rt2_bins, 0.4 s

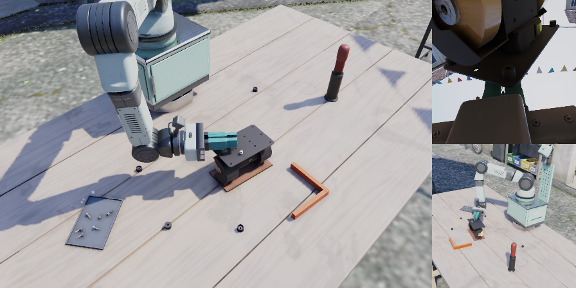R 413 -102 135, 67 74 2, -74 67 0, 8. Camera 879 -612 814, -51 49 -71, 70 71 -1

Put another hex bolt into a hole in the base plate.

0 129 128 125 128 128 128 254
